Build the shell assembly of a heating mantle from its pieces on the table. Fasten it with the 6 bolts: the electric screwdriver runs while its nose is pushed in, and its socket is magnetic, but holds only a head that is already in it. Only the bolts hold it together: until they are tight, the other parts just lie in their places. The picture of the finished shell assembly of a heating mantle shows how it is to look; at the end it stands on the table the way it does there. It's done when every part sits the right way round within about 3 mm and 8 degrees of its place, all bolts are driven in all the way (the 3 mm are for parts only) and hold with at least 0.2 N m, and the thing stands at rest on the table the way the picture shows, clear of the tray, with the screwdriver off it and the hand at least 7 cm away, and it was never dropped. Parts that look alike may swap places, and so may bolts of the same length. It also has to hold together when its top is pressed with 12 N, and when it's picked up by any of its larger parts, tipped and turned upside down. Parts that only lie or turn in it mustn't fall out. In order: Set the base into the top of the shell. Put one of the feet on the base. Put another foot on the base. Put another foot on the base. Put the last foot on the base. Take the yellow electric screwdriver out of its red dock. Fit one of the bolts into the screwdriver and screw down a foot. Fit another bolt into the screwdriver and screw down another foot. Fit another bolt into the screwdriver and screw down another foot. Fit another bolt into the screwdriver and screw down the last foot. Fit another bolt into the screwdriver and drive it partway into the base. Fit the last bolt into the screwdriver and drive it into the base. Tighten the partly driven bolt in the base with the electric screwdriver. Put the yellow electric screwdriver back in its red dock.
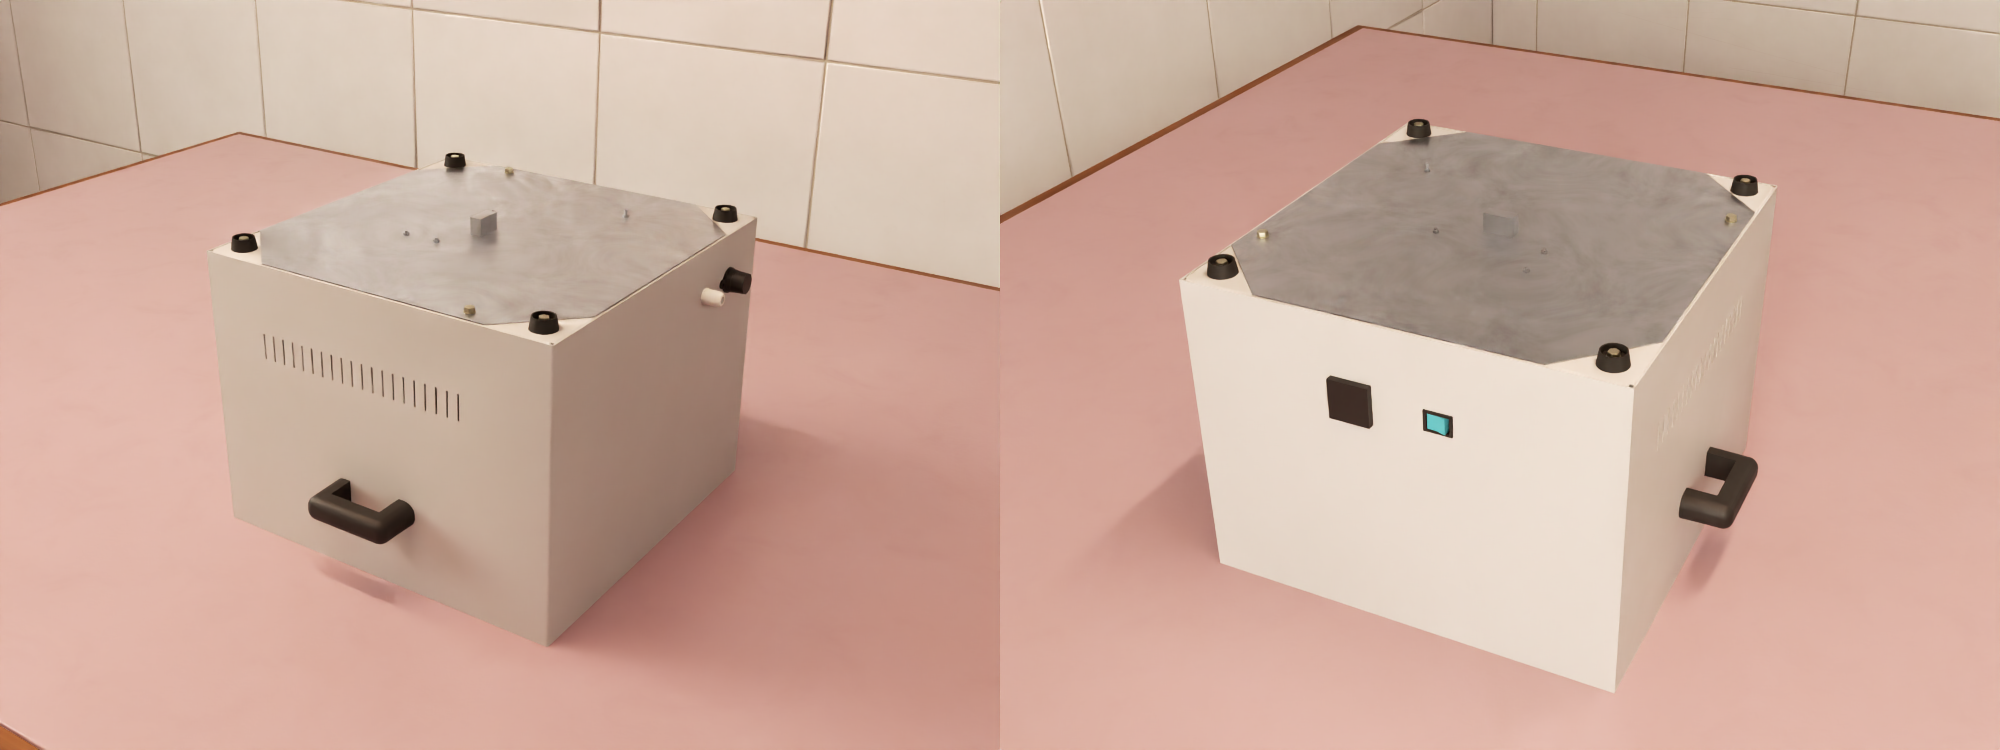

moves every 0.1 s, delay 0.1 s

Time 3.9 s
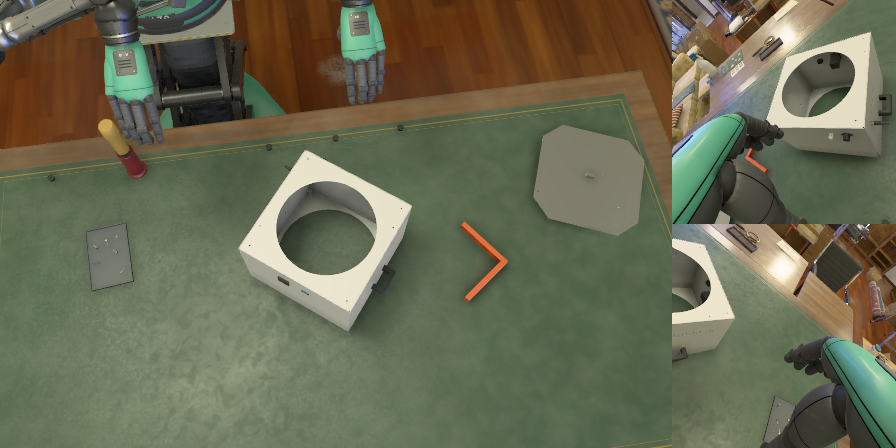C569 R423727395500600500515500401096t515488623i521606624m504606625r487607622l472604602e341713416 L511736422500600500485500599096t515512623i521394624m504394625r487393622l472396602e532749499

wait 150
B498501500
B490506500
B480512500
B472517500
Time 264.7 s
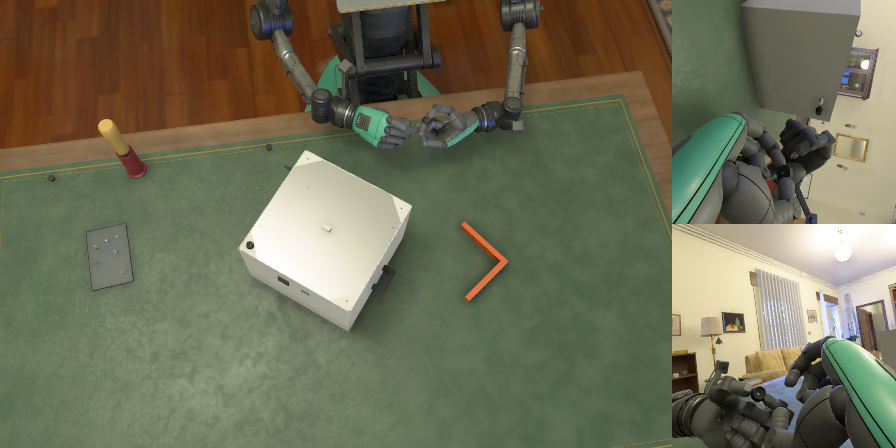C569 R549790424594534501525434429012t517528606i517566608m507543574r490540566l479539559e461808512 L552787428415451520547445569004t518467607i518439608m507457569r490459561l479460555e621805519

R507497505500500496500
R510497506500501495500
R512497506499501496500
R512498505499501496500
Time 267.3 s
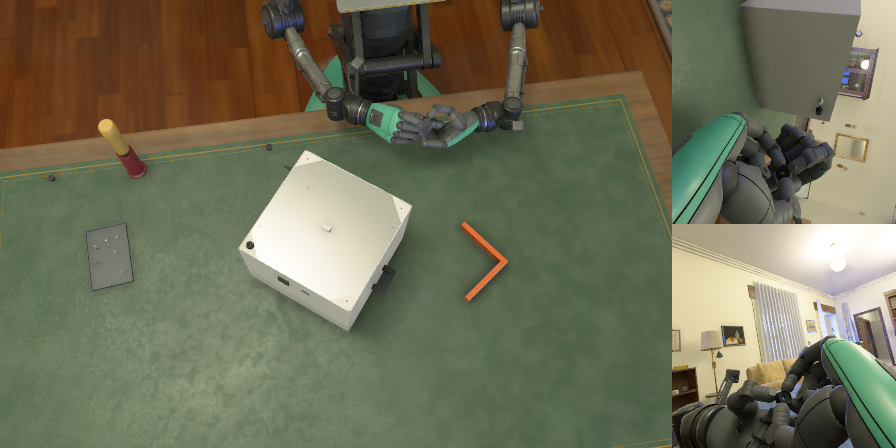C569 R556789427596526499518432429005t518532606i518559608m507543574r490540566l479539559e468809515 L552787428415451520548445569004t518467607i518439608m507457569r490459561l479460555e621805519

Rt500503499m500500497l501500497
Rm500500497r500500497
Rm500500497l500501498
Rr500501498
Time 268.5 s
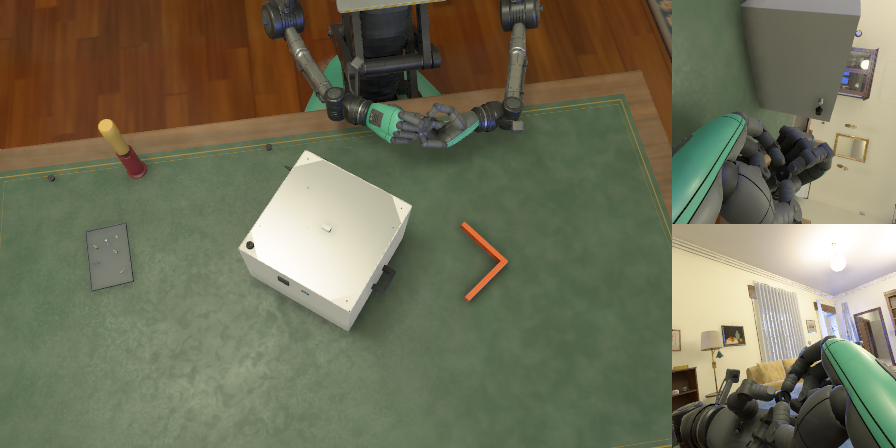C569 R556789427596526500518432429004t518533606i519559608m507544568r490541561l479540555e468809515 L552787428415451520547445569009t517470607i518436608m507457569r490459561l479460555e621805519

Lm500500502r500500502l500500502
Lm500500504
Lm500500504l500500503
L501500501m500500503r500500502
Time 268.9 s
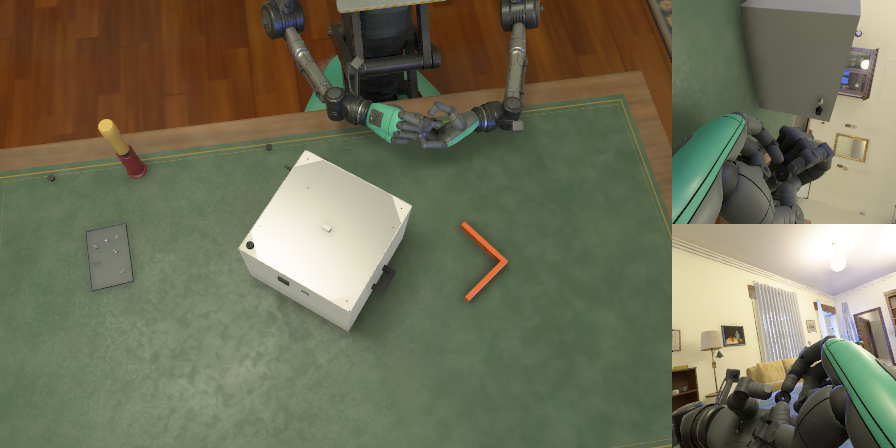C569 R556789427596526499518432429004t518533606i519559608m507544568r491541561l479540555e468809515 L552787428415451520547445569013t517473607i517433608m507457572r490459563l479460557e621805519

L503501501m500500502r500501503l500501503
L507502500
L512504500
L517506500
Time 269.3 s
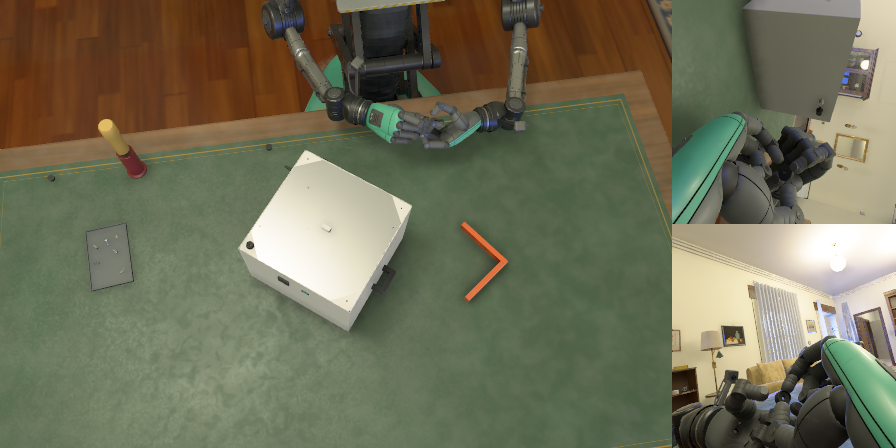C569 R556789427596526499518432429004t518533606i519559608m507544568r490541561l479540555e468809515 L555788428415451520547445569013t517473607i517433608m507457574r490460566l478461560e622805520

L523508500
L522506500
L512504500
hold
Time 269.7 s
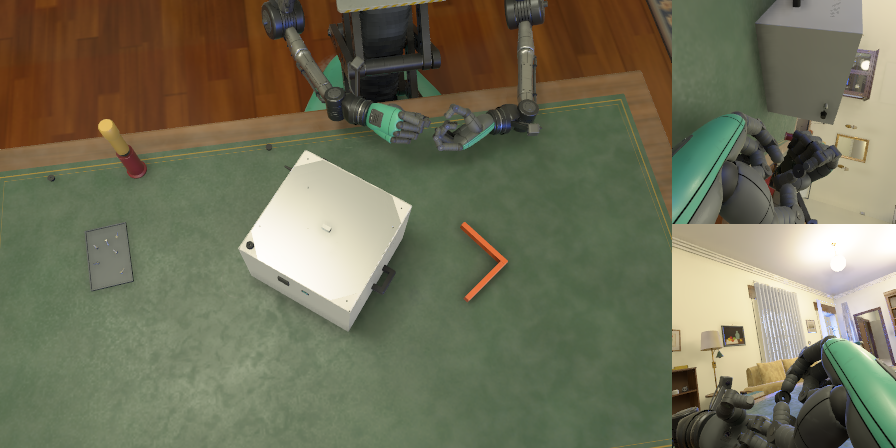C569 R556789427596526499518432429004t518533606i519559608m507544568r490541561l479540555e468809515 L563791428415451520547445569013t517473607i517433608m507457574r490460566l478461560e624804521

hold
hold
hold
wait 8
R498494500500500501500
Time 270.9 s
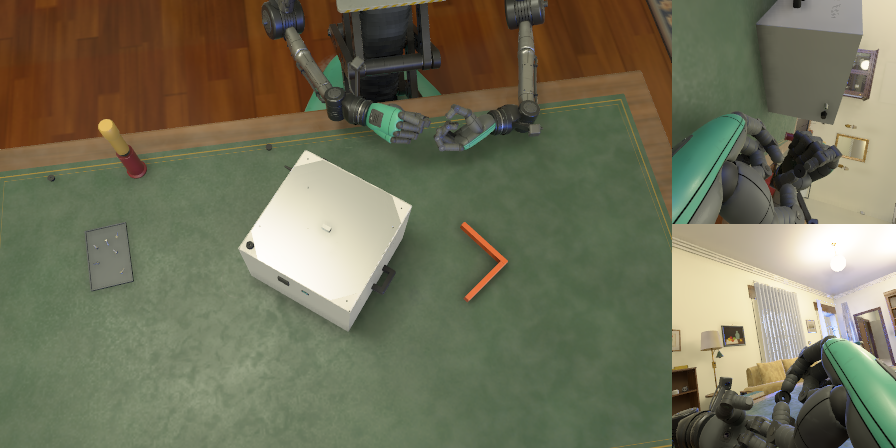C569 R556789427596526499518432429004t518533606i519559608m507544568r491541561l479540555e468809515 L563791428415451520547445569013t517473607i517433608m507457574r490460566l478461560e624804521

R496487499501500503500
R485477493501501510500
R473469487501501517500
R465464483501501522500e451476457
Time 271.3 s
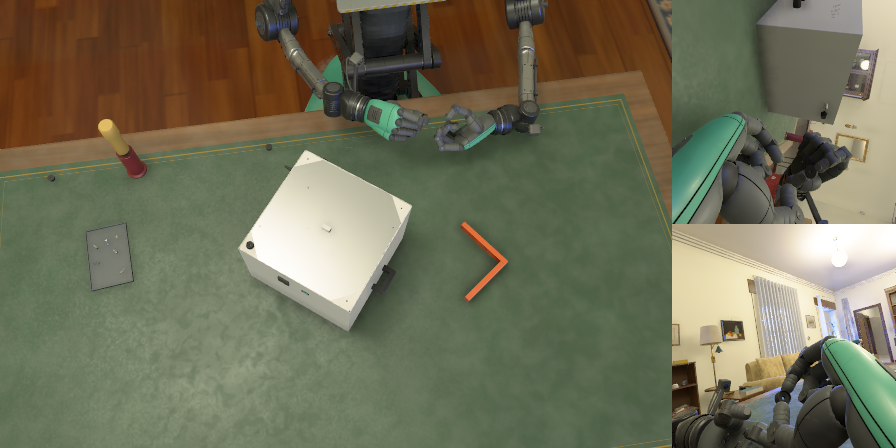C569 R552782425593536499524434429004t518533606i519559608m507544568r490541561l479540555e455805506 L563791428415451520548445569013t517473607i517433608m507457574r490460566l478461560e624804521

R464464482502502523500
R463468481502502523500
R460473480502502523500
R457480479502502523500
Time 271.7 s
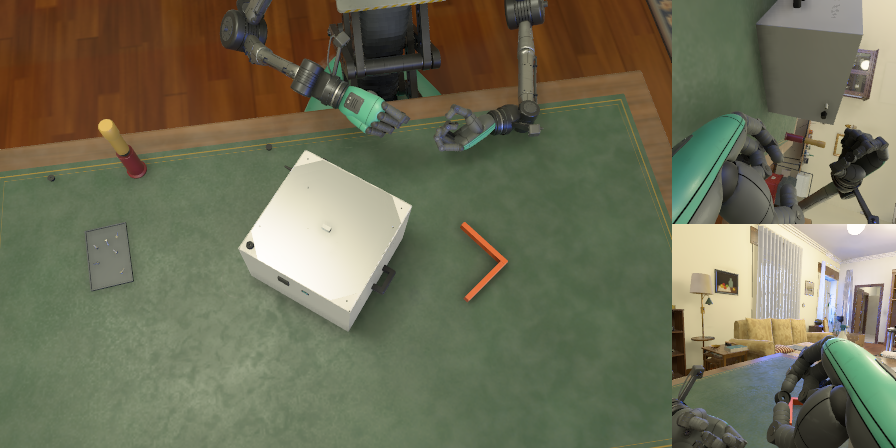C569 R536770417577564498543447427004t518533606i519559608m507544568r490541561l479540555e441793489 L563791428415451520548445569013t517473607i517433608m507457574r490460566l478461560e624804521

R456486478502502522500
R456492478502501522500
R456497478502501523500
R456499478501502524500
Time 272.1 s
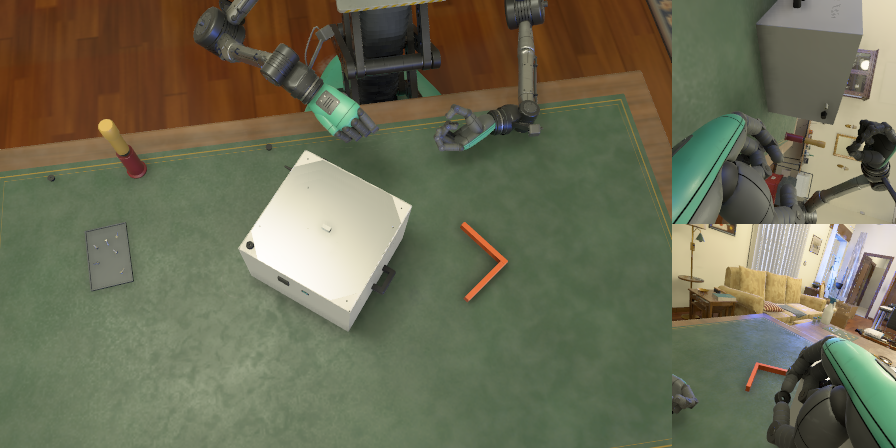C569 R517766407552585498556465425004t518533606i519559608m507544568r490541561l479540555e432778478 L563791428415451520547445569013t517473607i517433608m507457574r490460566l478461560e624804521

R456499478501502523500
R457500478502501523500
R459501478502501523500
R463503480501502521500
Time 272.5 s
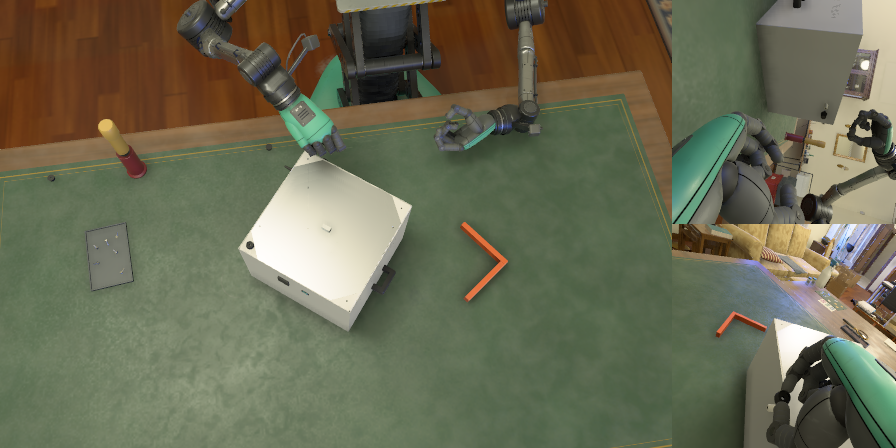C569 R497766397521598499563486423003t518533606i519559608m507544568r490541561l479540555e429766471 L563791428415451520547445569013t517473607i517433608m507457574r490460566l478461560e624804521

R469507483501502518500
R481511489500501511500
R493512496
R499508500500500501500
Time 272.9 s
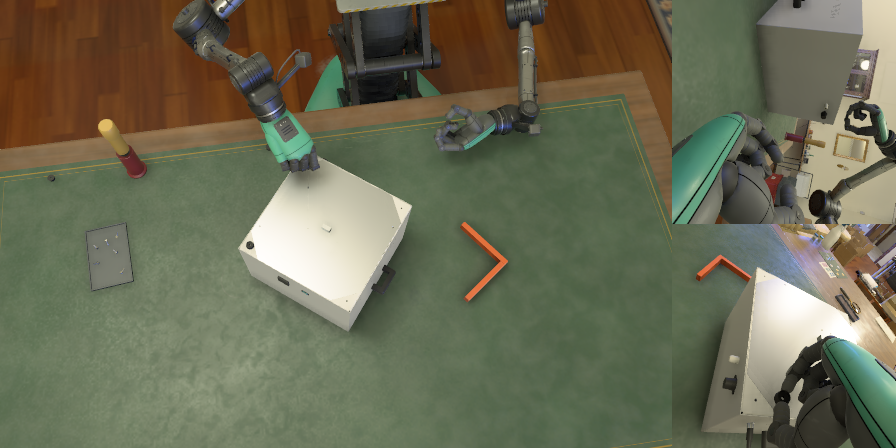C569 R486770391500600500562500422003t518533606i519559608m507544568r490541561l479540555e429763469 L563791428415451520547445569013t517473607i517433608m507457574r490460566l478461560e624804521

hold
R501500500
hold
hold
hold
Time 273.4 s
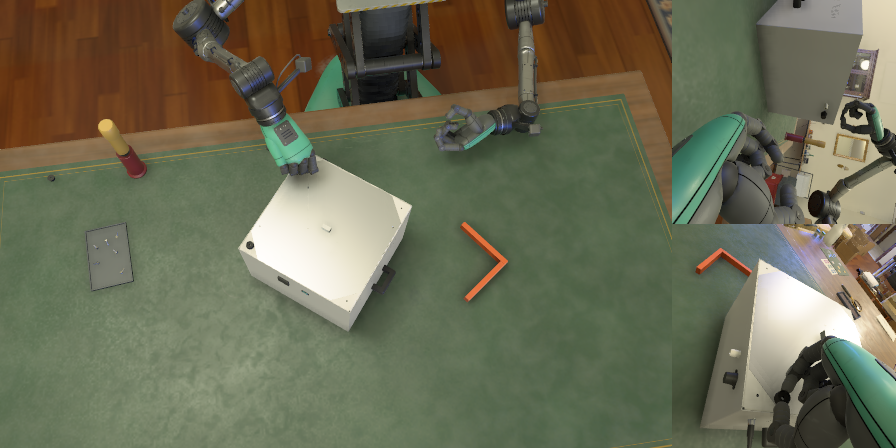C569 R486771391500600500563500422003t518533606i519559608m507544568r490541561l479540555e429764469 L563791428415451520547445569013t517473607i517433608m507457574r490460566l478461560e624804521

hold
Ri500498499
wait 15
R501500501
R502500502
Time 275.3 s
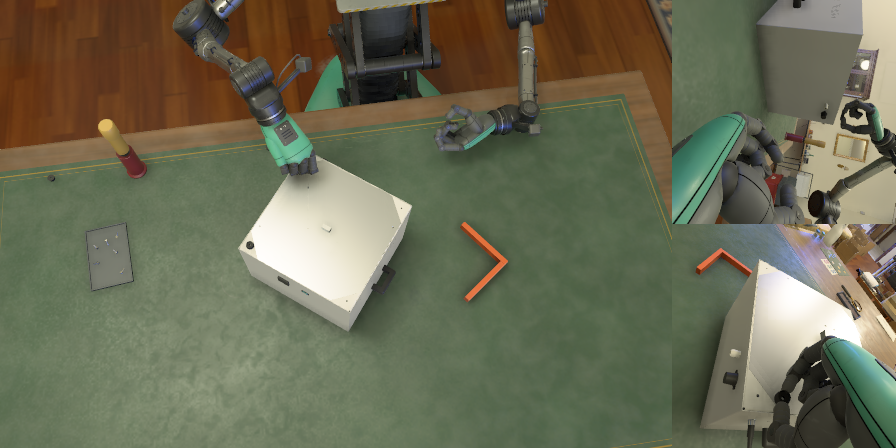C569 R486771391500600500563500422003t518533607i518559608m507544568r490541561l478540555e429764469 L563791428415451520547445569013t517473607i517433608m507457574r490460566l478461560e624804521

R504501505
R508503508
R509506509499499500500
R506507507
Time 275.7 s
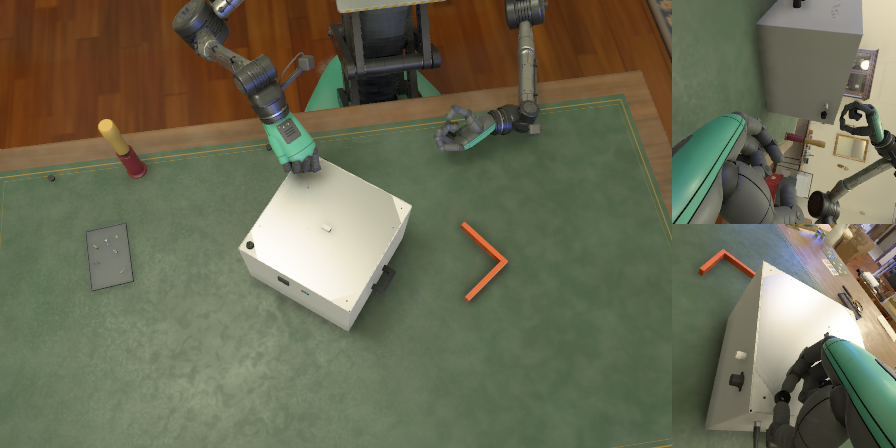C569 R488773393500600500563500422003t518533607i518559608m507544568r490541561l479540555e428764471 L563791428415451520547445569013t517473607i517433608m507457574r490460566l478461560e624804521

R503506504
R501504502
R501503501
hold
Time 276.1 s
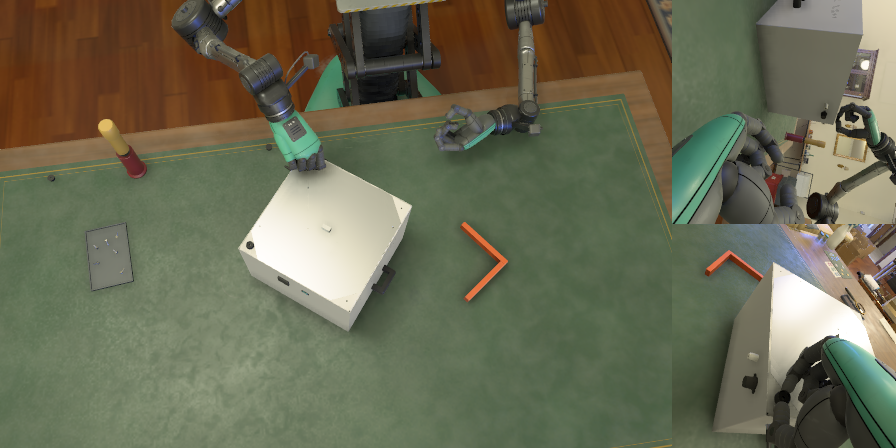C569 R489775395500600499563499423003t518533607i518559608m507544568r490541561l479540555e428765472 L563791428415451520547445569013t517473607i517433608m507457574r490460566l478461560e624804521

R500500500
hold
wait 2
R500500500t499502498
R500501500
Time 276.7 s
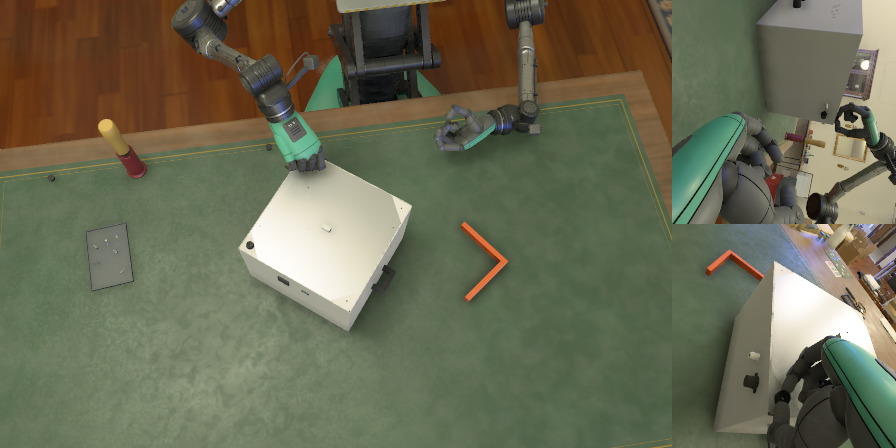C569 R489775395500600499563499423003t518533606i518559608m507544568r490541561l479540555e428765472 L563791428415451520547445569013t517473607i517433608m507457574r490460566l478461560e624804521

R500503500t499501499
R500503501
R500499500
R500499500t500501499
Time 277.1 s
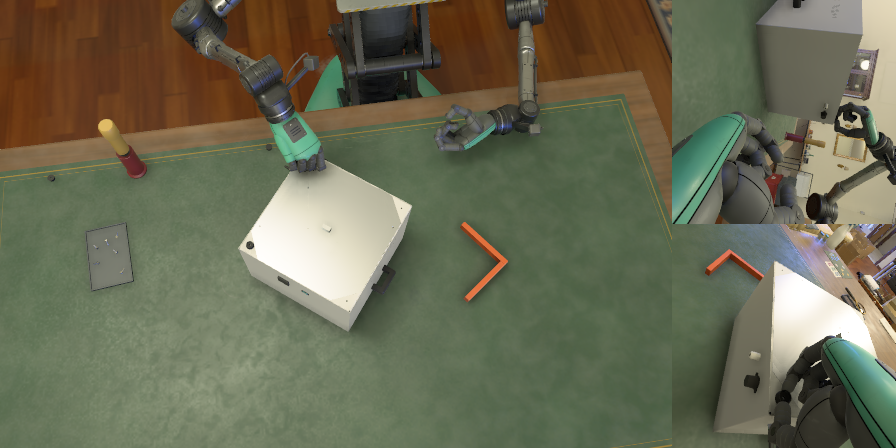C569 R489776395500600499563499423003t517533606i518559607m507544568r490541561l479540555e428765472 L563791428415451520547445569013t517473607i517433608m507457574r490460566l478461560e624804521

hold
hold
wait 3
R500500501
R499500501
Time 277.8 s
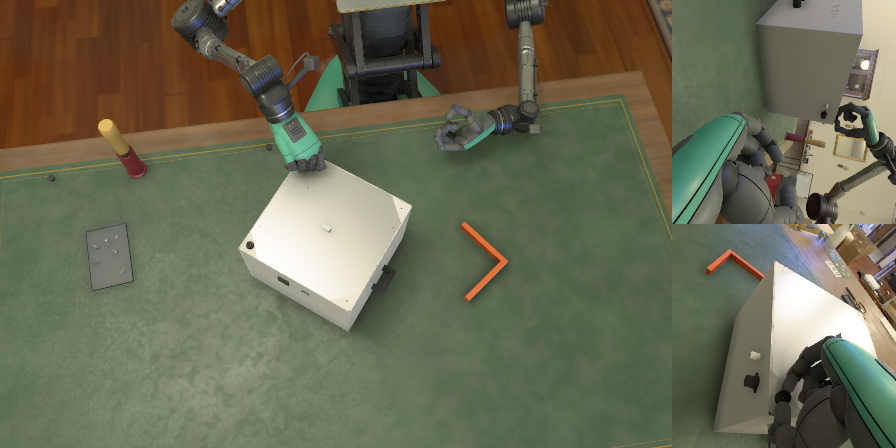C569 R489776395500600499563499423003t517533606i518559608m507544568r490541561l479540555e428765472 L563791428415451520547445569013t517473607i517433608m507457574r490460566l478461560e624804521

hold
hold
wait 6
Rt500501500i500499500
Rt500499500i500501500
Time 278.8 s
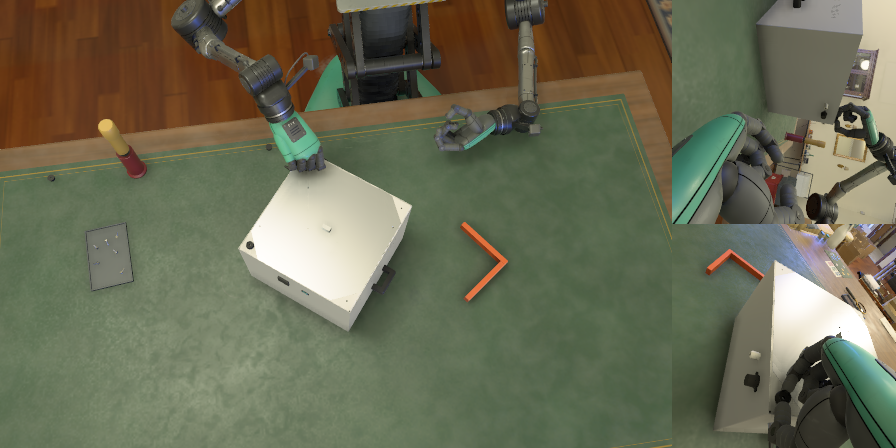C569 R489776395500600499563499423003t517533606i518559608m507544568r490541561l479540555e428765472 L563791428415451520547445569013t517473607i517433608m507457574r490460566l478461560e624804521

Rt500498500i500502500
Rt500497501i500503500
Rt500497501i500503500
Rt500497500i499504500
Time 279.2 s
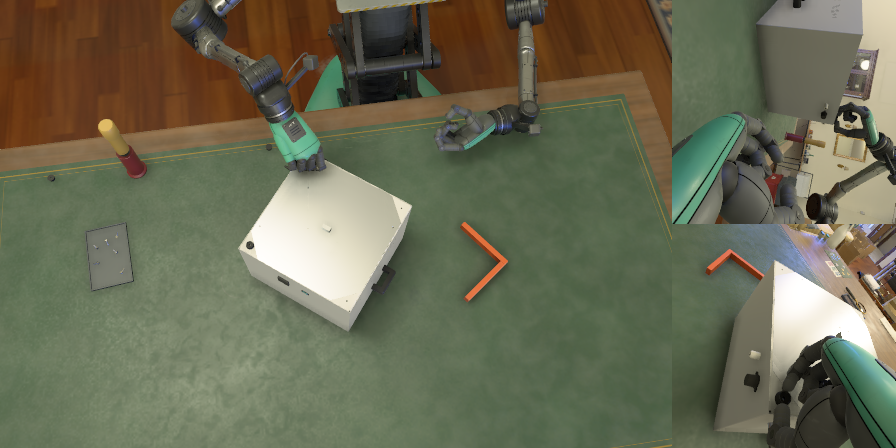C569 R489776395500600499563499423008t517530607i518562608m507544568r490541561l479540555e428765472 L563791428415451520547445569013t517473607i517433608m507457574r490460566l478461560e624804521

Rt500499499
hold
hold
R500499500i500501500
R500497500
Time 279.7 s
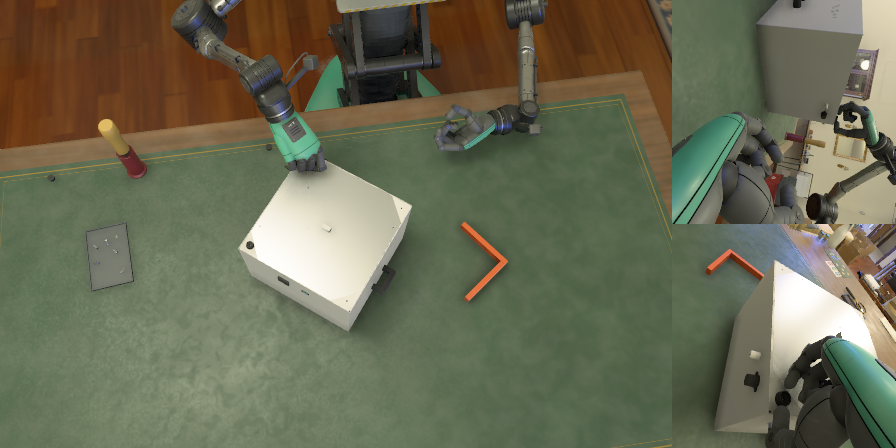C569 R489776395500600499563499423010t517529606i518565607m507544568r490541561l479540555e428765472 L563791428415451520547445569013t517473607i517433608m507457574r490460566l478461560e624804521

R500495500m500500501r500500501l500500501
R500492501m500499504r500499503l500499502
R498490500m500499505r500499504l500499503
R494490496t501499500l500499503
